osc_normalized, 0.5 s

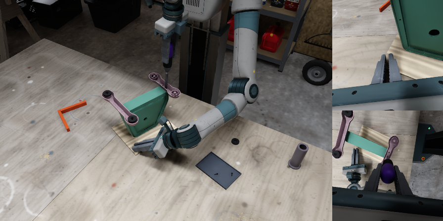R 465 131 343, -2 -9 -100, -100 7 2, 33. L 671 111 22, 16 -79 -59, -98 -19 -2, 8. Base. Camera 1257 616 976, -61 -38 -70, -53 85 0

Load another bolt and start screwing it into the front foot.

[-0.039, -0.008, 0.003, 0.013, -0.070, -0.005, 0.64, 0.002, -0.001, -0.002, 0.000, 0.000, 0.000, 0.86, 0.000, 0.000, 0.000]
